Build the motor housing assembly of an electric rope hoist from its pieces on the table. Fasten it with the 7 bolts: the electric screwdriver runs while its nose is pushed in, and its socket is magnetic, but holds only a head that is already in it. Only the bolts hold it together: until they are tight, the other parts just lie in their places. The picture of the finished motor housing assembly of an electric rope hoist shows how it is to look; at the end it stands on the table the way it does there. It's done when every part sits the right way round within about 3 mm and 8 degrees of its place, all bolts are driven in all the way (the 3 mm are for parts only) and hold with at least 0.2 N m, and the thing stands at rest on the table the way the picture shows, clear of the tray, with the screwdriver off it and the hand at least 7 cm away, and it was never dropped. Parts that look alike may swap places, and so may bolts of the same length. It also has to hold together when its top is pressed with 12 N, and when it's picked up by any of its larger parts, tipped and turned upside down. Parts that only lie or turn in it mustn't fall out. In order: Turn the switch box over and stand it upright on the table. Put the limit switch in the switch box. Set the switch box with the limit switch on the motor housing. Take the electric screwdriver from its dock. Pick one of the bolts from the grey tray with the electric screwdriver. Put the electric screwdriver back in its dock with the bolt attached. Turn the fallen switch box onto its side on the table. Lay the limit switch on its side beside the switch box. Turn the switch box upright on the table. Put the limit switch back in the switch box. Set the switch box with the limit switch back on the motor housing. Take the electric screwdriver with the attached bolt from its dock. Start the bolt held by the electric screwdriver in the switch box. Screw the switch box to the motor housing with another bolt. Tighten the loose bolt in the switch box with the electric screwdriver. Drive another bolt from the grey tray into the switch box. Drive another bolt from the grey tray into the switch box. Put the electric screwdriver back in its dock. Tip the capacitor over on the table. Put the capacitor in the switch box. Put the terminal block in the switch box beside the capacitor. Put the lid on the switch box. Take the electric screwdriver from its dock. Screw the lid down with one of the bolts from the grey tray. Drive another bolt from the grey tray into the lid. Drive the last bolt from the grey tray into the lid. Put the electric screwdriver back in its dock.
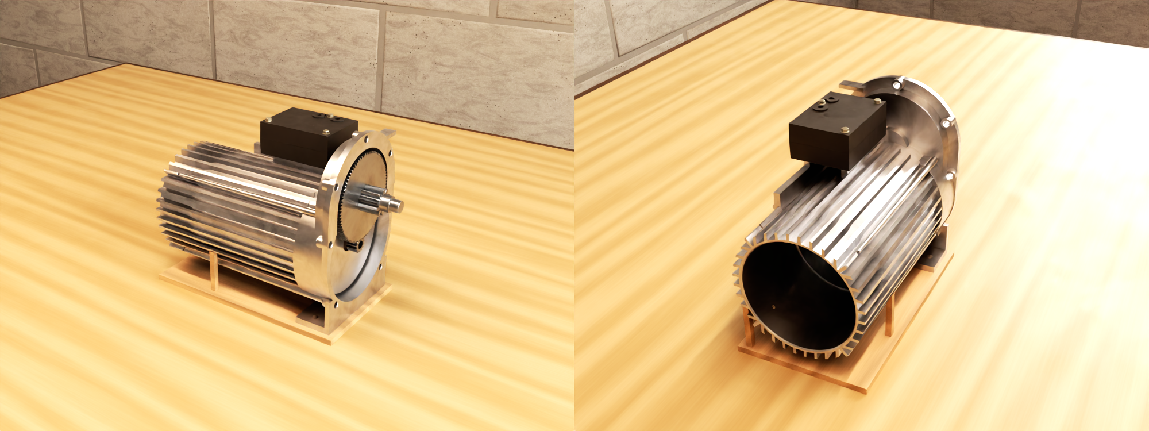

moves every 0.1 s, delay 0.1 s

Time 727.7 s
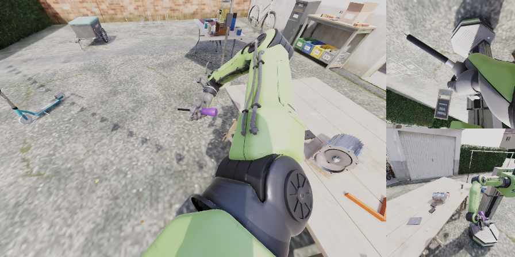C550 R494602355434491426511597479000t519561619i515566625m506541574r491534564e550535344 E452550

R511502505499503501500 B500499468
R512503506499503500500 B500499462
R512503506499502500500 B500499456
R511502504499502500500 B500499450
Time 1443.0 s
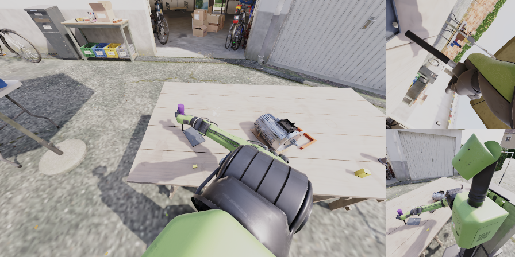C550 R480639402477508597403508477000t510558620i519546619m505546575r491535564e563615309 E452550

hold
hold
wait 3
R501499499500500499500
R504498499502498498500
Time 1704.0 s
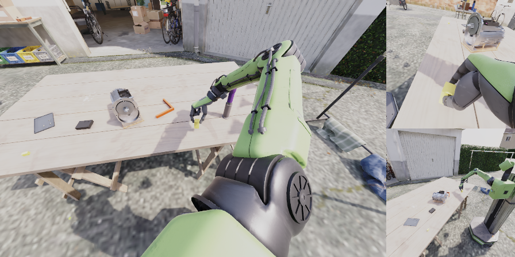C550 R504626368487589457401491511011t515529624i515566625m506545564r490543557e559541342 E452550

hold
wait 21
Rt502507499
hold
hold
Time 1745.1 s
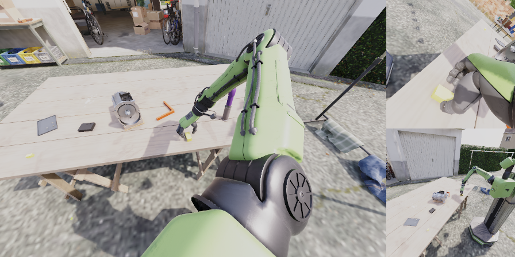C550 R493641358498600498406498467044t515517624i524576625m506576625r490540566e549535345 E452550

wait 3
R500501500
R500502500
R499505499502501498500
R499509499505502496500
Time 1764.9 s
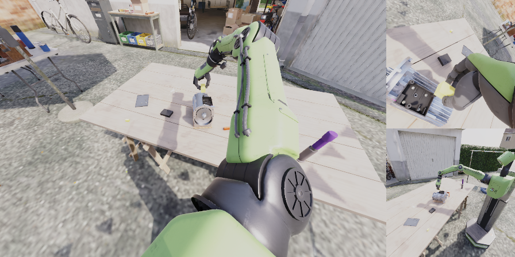C550 R513605416512598513401512502022t515528624i524565625m506566625r490542556e540532346 E452550

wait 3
R500499500
R500496500
R499491500e499492500
R499489500e500487500
R500492499
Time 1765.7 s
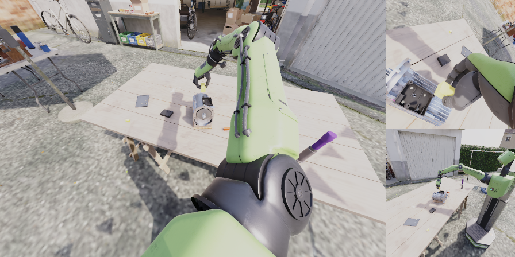C550 R513604417512598513401512502022t515528624i524565625m506566625r490542556e540533346 E452550

hold
R500500500
hold
hold
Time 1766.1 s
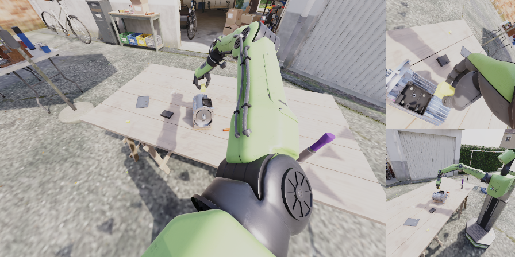C550 R513605416512598513401512502022t515528624i524565625m506566625r490542556e540532346 E452550

hold
hold
R503500501500501500500
R512501504500505501500
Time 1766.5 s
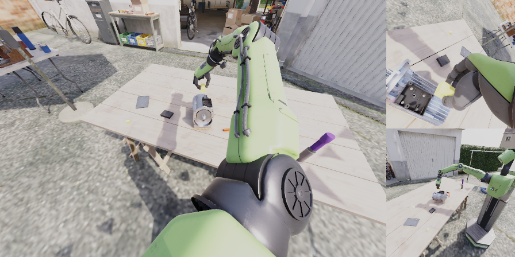C550 R513605417512598513401512502022t515528624i524565625m506566625r490542556e540532346 E452550

R523503507500510501500
R533504510500514502500
R539504511500516502500
R542504510500517502500
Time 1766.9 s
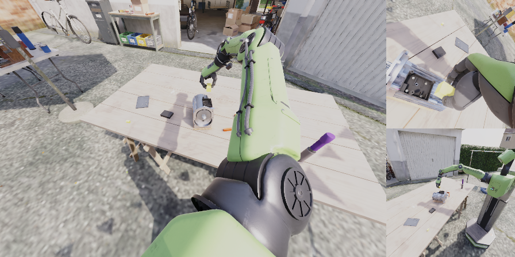C550 R525606420512599511402510519022t515528624i524565625m506566625r490542556e544535346 E452550

R539504508500516501500
R533504506500514501500
R523502504500510501500
R511501502
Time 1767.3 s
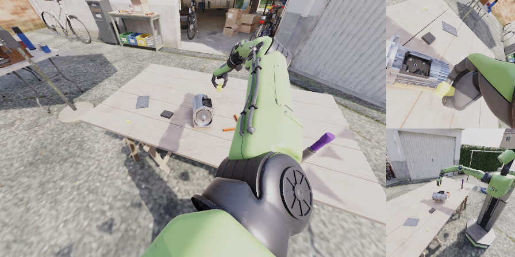C550 R540608423511599508409507540022t515528624i524565625m506566625r490542556e551540345 E452550

R502500500
hold
hold
hold
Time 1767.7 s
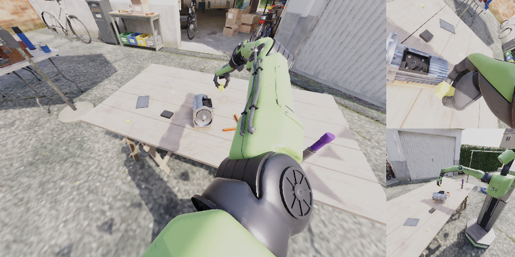C550 R542608423511599508409507542022t515528624i524565625m506566625r490542556e552540345 E452550

R498500500 B500500504
R491499500500499499500 B501500513
R480499501501497499500 B501500525
R470499501501496499500 B501500536
R466498500501496499500 B502500545
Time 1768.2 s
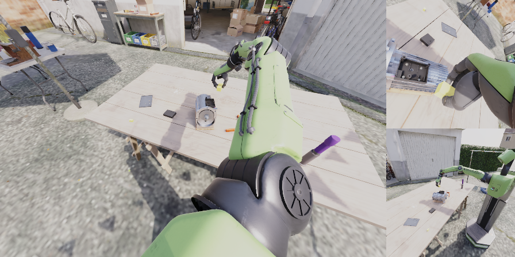C550 R537608424512599508409508540022t515528624i524565625m506566625r490542556e550539345 E452550

R468498499501497499500 B502500553
R471498498501497500500 B502500561
R474497497501497500500 B503500568
R477498497501497499500 B503500572
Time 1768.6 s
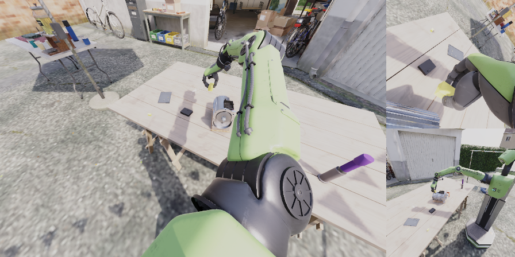C550 R524607423512599510407508535022t515528624i524565625m506566625r490542556e545536346 E452550

R481499498501498499500 B503500576
R486499498501498500500 B503500577
R491498498 B503500577
B503500576
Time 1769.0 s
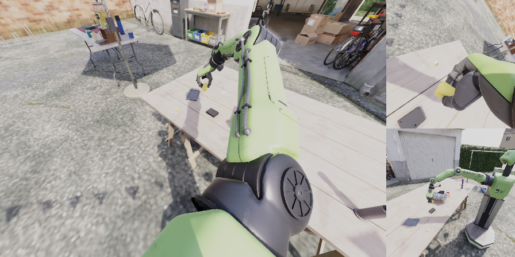C550 R516607423513599511405509532022t515528624i524565625m506566625r490542556e541533346 E452550

R501499499 B503500574
R505499500500501500500 B503500570
R509500501 B503500563
R515501501500502500500 B503500556
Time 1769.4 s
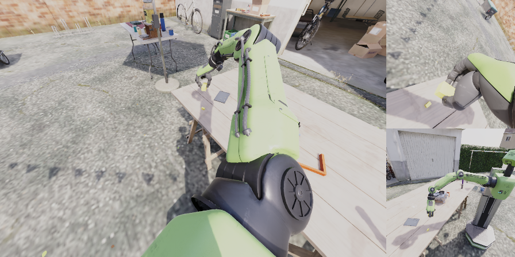C550 R516607423513599511405508531022t515528624i524565625m506566625r490542556e541533346 E452550

R520501501500503501500 B502500548
R524501501499503501500 B501500538
R528501501499503500500 B501500528
R531500501500504500500 B501500517
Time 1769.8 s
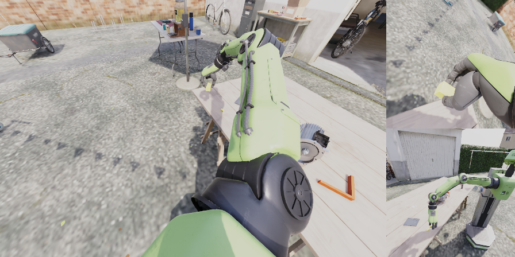C550 R524607423512599510407508535022t515528624i524565625m506566625r490542556e545535346 E452550

R532501500499504501500 B500500506
R535501499499504501500 B493500495
R537501499499505501500 B482500483
R540498496500505501500 B469501471
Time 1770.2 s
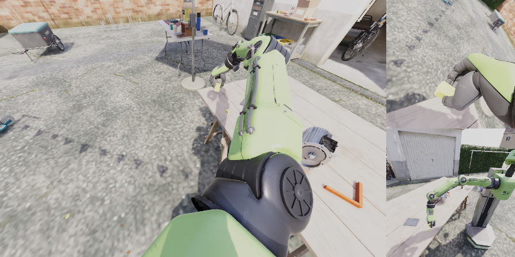C550 R538608423512599508409508540022t515528624i524565625m506566625r490542556e551539344 E452550

R542498492500505500500 B459502460
R539498492500505500500e513507496 B450502453
R530499494500504500500 B442503448
R523499495500503500500 B438503443
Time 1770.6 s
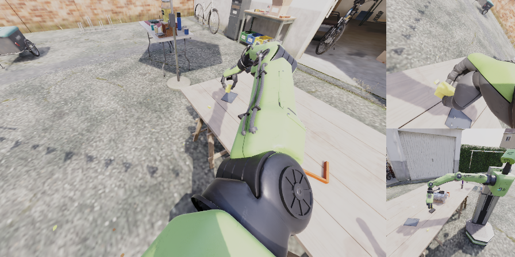C550 R554609422512599506412508547022t515528624i524565625m506566625r490542556e557544343 E452550

R518498496500502500500 B438503442
R509499497 B439503443
R500499499 B443503447
R491499501 B450503454
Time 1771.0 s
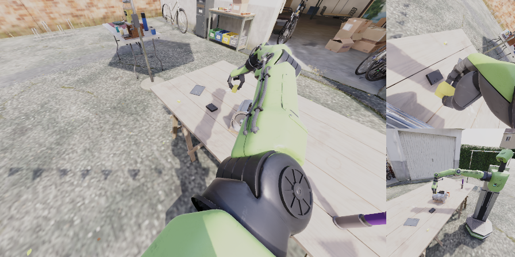C550 R562609421512599506414507550022t515528624i524565625m506566625r490542556e559546342 E452550

R482500504500498499500 B459502463
R473500506500497499500 B469501474
R466500506500496499500 B482501485
R463500506500495499500
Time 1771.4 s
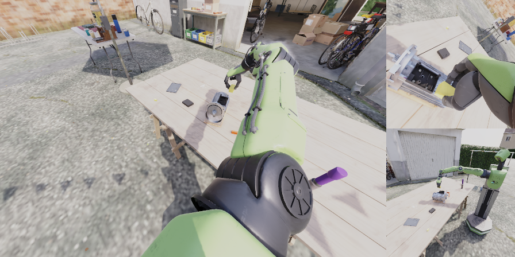C550 R555609422512599506412507548022t515528624i524565625m506566625r490542556e556544344 E452550

R466500505500496499500
R475500503500497500500
R489500500
R498499499
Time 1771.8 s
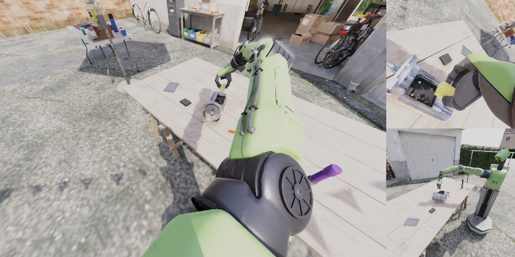C550 R544609423512599507410508542022t515528624i524565625m506566625r490542556e553541344 E452550

hold
hold
R498500500
hold
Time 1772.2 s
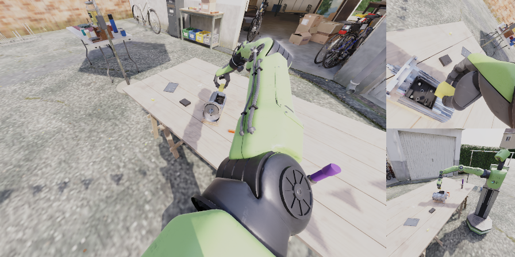C550 R542609423512599507410508542022t515528624i524565625m506566625r490542556e552541345 E452550

hold
B500500500
hold
R499499500
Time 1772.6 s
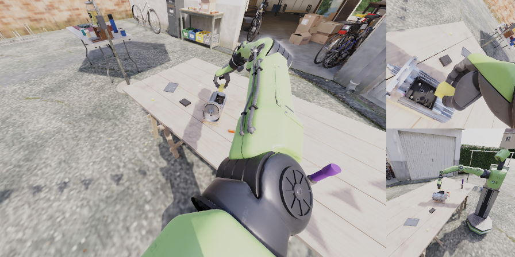C550 R542609423512599507410508542022t515528624i524565625m506566625r490542556e552541345 E452550

R498498500
hold
hold
R500500500
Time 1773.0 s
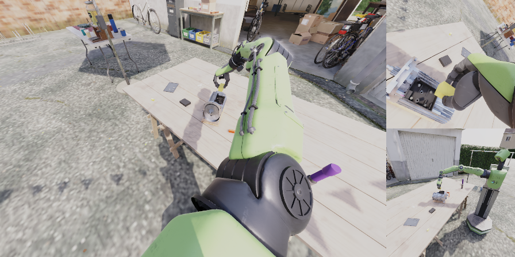C550 R541608423512599507410508542022t515528624i524565625m506566625r490542556e552540345 E452550

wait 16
Rm500498500
hold
hold
Rm500497499
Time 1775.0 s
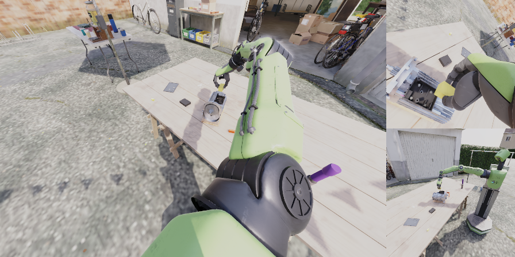C550 R541608423512599507410508542022t515529624i524565625m506566625r490542556e552540345 E452550

hold
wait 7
R500498500
R500497500500499500500
R499497499
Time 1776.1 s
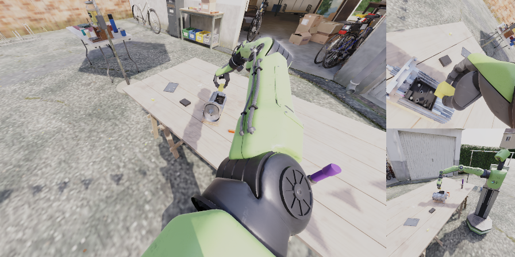C550 R541608423512599507410508542022t515529624i524565625m506566625r490542556e552540345 E452550

hold
R500499500
hold
hold
hold
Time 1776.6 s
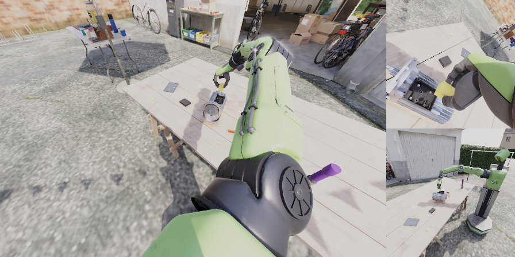C550 R541607423512599507409508541022t515529624i524565625m506566625r490542556e552540345 E452550

R500502499
R500505499e500506500
R500506500
hold
hold
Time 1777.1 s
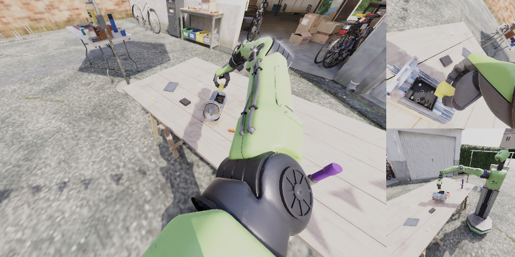C550 R541608423512599507409508541022t515529624i524565625m506566625r490542556e552540345 E452550

hold
Rt501507498
hold
Rm499496498
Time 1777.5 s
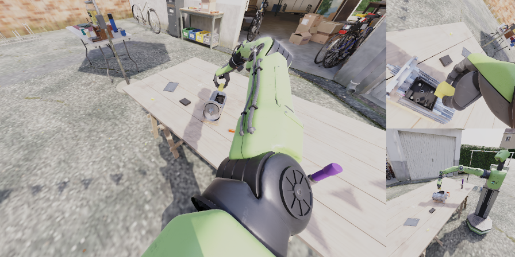C550 R541608423512599508409508541022t515529624i524565625m506566625r490542556e552540345 E452550

R499500498t501506499
R496501493497498502500m500497499
R493503488495497503500
R493507488495498503500t501507498
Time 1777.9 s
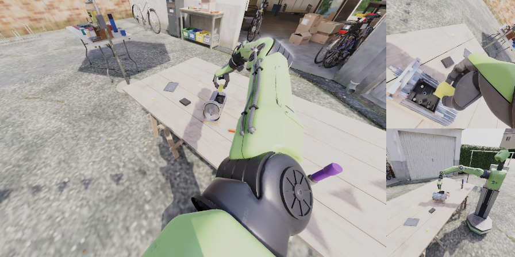C550 R540608421510599505408507540022t516528624i524565625m506565625r490542556e552540345 E452550

R494511491497499502500
R496515494
R498515496
R499510498
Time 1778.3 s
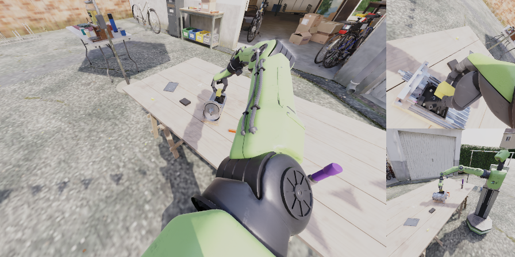C550 R538614418508600501408507538022t516528624i524565625m506566625r490542556e553541344 E452550

hold
Rt500507499
hold
hold
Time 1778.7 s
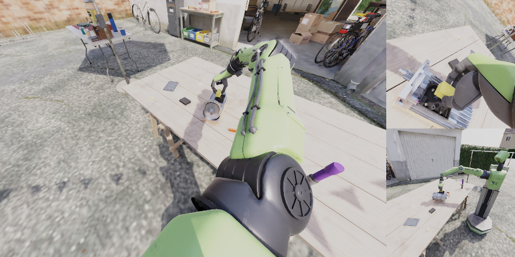C550 R538614417508600501408506538022t516528624i524565625m506566625r490542556e554541344 E452550

hold
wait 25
R499500499
R498500498499499500500
hold
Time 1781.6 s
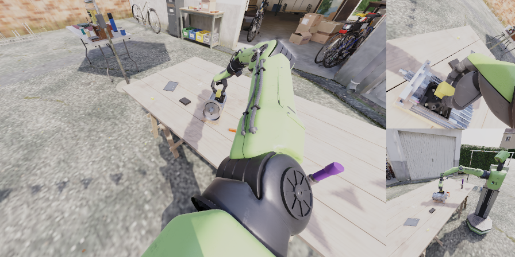C550 R538614417507600501408507538022t516528624i524565625m506566625r490542556e554541344 E452550

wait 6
Rt500507498
hold
hold
hold
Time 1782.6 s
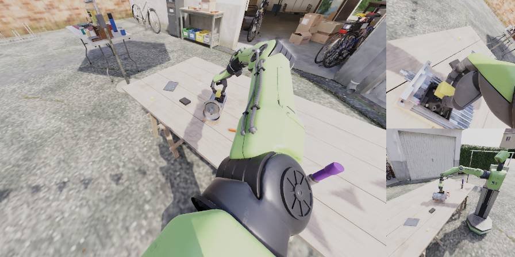C550 R537614417508600501407507537022t515529624i524565625m506566625r490542556e553541344 E452550

hold
hold
Rm500496499
R500499499500499500500
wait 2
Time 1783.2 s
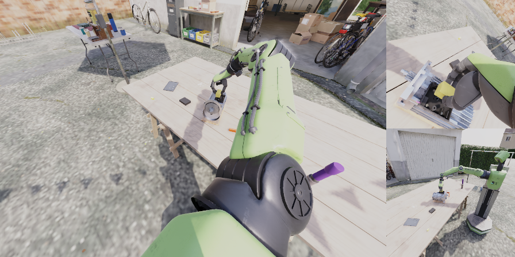C550 R538614417508600501407507536022t515529624i524565625m506566625r490542556e553541344 E452550

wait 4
R500503500
R500509500e500510500
R500514500e499516500
R500513501
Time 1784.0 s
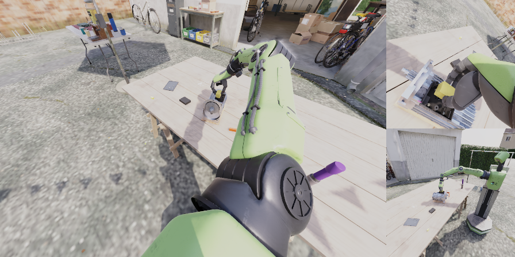C550 R538614417508600501407507536022t515528624i524565625m506566625r490542556e554540344 E452550

R500506500
hold
hold
hold
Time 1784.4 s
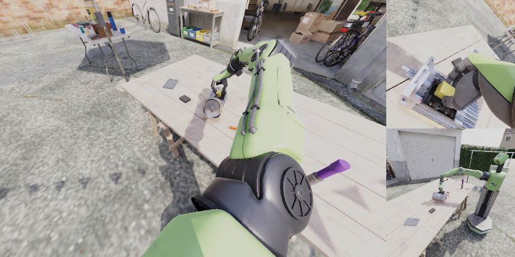C550 R538614417508600501407507536022t515528624i524565625m506566625r490542556e553541344 E452550

hold
hold
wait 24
Rt501506498
hold
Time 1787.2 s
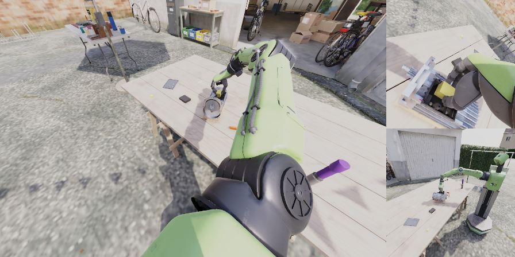C550 R538614417508600501407507536022t515528624i524565625m506566625r490542556e554541344 E452550

R499501500t501506499
R498502501
R498502501501501499500i500497499e499500500
R499502500
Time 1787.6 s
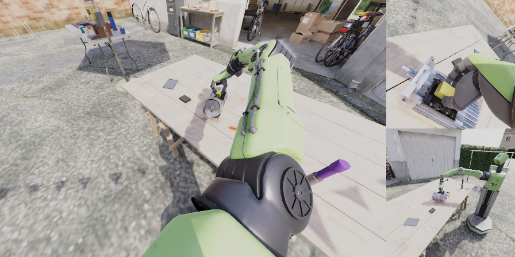C550 R537614417508600501407507536022t516528624i524565625m506565625r490542556e553541344 E452550

R500502499t501508499i500498500
R500502499t501508498
hold
Rt501507498
hold
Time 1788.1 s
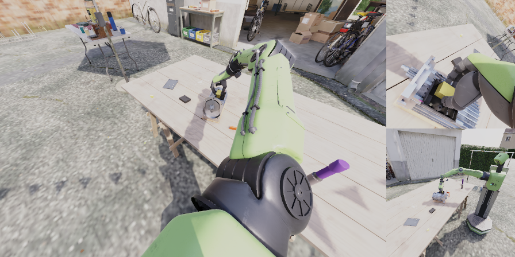C550 R537615417508600502407507537022t516527624i524565625m506565625r490542556e553541344 E452550

hold
Rt501508498
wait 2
Rt501507499
hold
Rt501508499
Rt501508498
hold
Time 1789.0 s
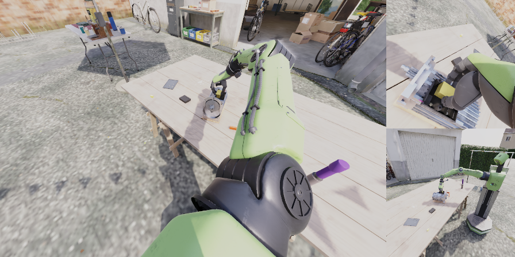C550 R537615417508600502407507537022t516527624i524565625m506565625r490542556e553541344 E452550

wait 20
Rm500498499
hold
R499500499
hold
R500500500500500500500
hold
hold
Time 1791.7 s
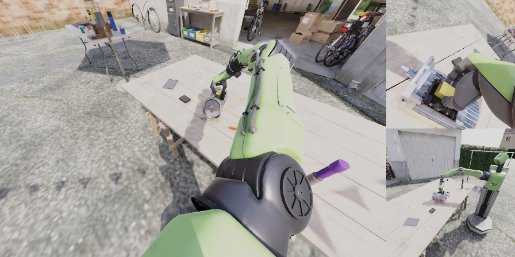C550 R537615417508600501407507537022t516528624i524565625m506565625r490542556e553541344 E452550

hold
Ri499497499
hold
hold
Ri500497499
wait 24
R499500499
hold
hold
R499500499500500500500
hold
hold
hold
R500500499500500500500
hold
hold
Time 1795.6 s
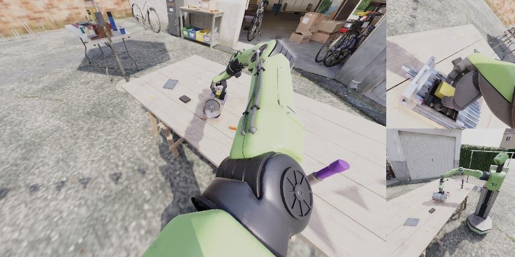C550 R537615417508600501407507537022t516528624i524565625m506565625r490542556e554541344 E452550

hold
hold
hold
hold
hold
hold
hold
hold
hold
hold
hold
hold
hold
hold
hold
hold
hold
hold
hold
hold
hold
hold
hold
hold
hold
hold
hold
R500500501
hold
hold
R499500500
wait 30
Rt500507499m500498500
Rt500506499i499498500
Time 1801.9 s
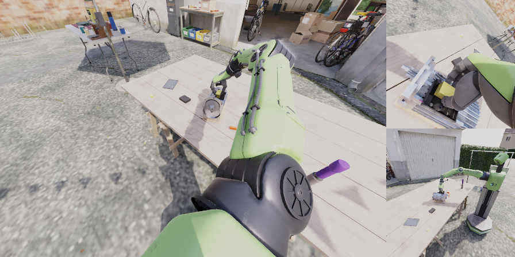C550 R537615417508600501407507537022t516528624i524565625m506565625r490542556e553541344 E452550

Rm500499500r500500501
Rt500504499i500499500
Rt500503500r500499502
Rt500502500m500500499r500499503
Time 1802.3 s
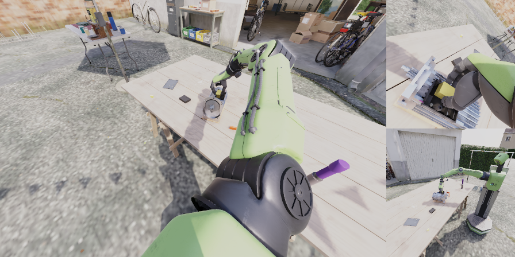C550 R537615417508600501407507537023t515527624i524565625m506565625r490542557e553541344 E452550

Rr500499503
Rt500502499r500500503
Ri499500500m500500501r500500503
hold
